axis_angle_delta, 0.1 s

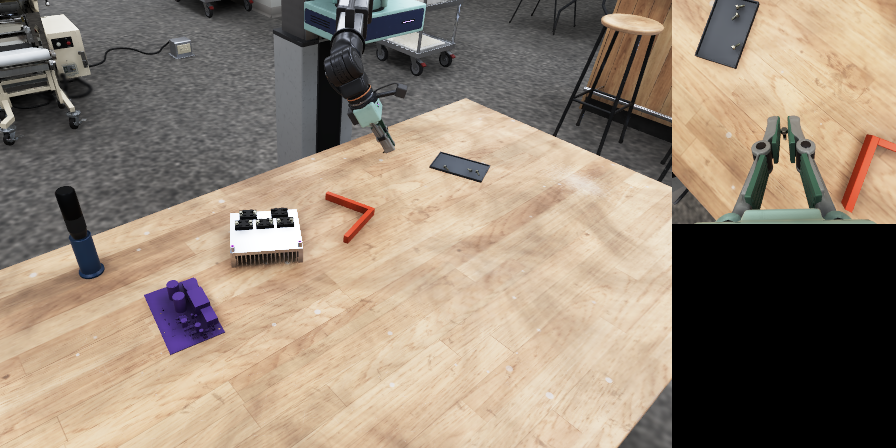R 576 -355 119, 33 41 -85, 69 -72 -8, 8. Base. Camera 1339 -1187 723, -59 52 -61, 64 77 4

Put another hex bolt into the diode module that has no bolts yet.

position: -0.5 -7.4 -0.1; rotation: 0.59 -0.81 0.00 9.9; gripper: 0.0
